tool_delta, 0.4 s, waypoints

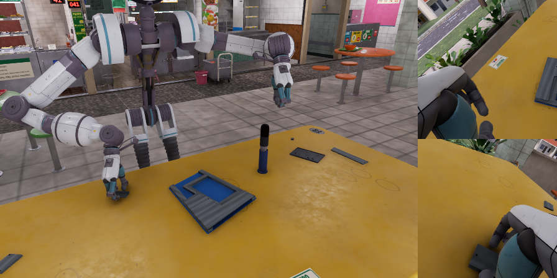R -385 696 986, 16 99 -4, -14 -2 -99, 27, tips 24 26 133, 25 91 135, 9 55 93. L 276 369 1112, 1 100 1, -10 -1 100, 2, tips 24 -42 134, 26 -75 136, 9 -54 92. Base. Camera 1458, -1 42 91, 100 3 0

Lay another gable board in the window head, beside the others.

R499497510500500500499t500500500i500500500m500500500 L500500500500500500501t500501500i500501499 B500500500
